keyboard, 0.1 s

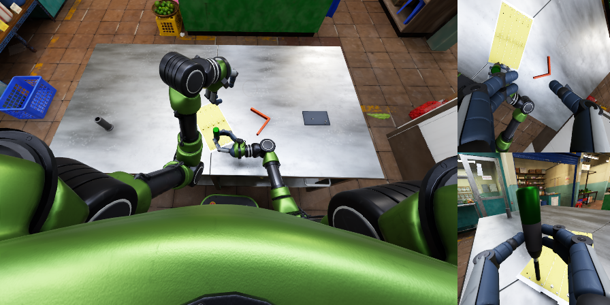R -51 690 346, -84 0 54, 54 1 84, 23, tips 0 -21 145, 12 19 146, -12 19 146. L -16 448 404, 15 93 35, 71 -34 61, 50, tips 0 34 145, 12 -33 146, -12 -33 146. Base. Camera 1577, 0 93 36, 100 0 0

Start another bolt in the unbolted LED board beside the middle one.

R> x15
